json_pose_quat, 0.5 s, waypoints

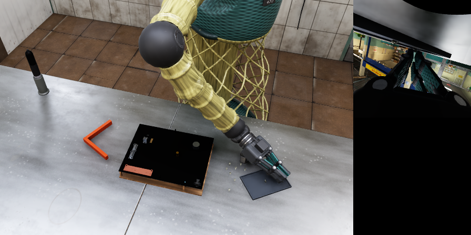R 699 -276 797, 93 24 -28, -25 97 0, 7. Base. Camera 1094 -893 1762, -60 33 -73, 48 88 0
{"arm": {"position": [0.699, -0.276, 0.797], "rotation": [0.596, -0.101, 0.793, 0.075], "gripper": 0.007}, "base": [0.000, 0.000, 0.000]}

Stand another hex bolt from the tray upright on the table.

{"arm": {"position": [0.699, -0.286, 0.830], "rotation": [0.561, -0.109, 0.812, 0.117], "gripper": 0.008}}
